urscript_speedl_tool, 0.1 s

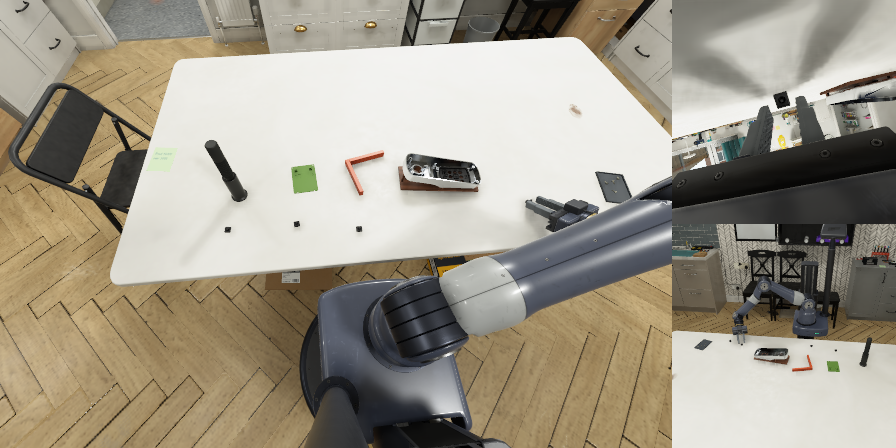R 577 652 413, -38 48 79, -90 -1 -43, 29. Base. Camera 676, 0 88 47, 100 0 0

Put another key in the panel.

speedl(in_tool([0.020, -0.003, 0.022, -0.03, -0.01, 0.01]), a=5)
rq_move(195)
set_base([0.000, 0.000, 0.00])
